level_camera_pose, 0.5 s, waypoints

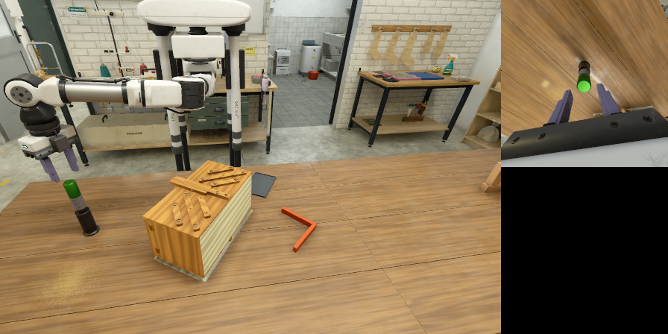R -505 392 577, 0 100 0, 36 0 93, 46. Base. Camera 1380, 1 54 84, 100 -2 0
R374598394500600500536500593046 B500500500

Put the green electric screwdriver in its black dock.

R374596394500600500536500593046
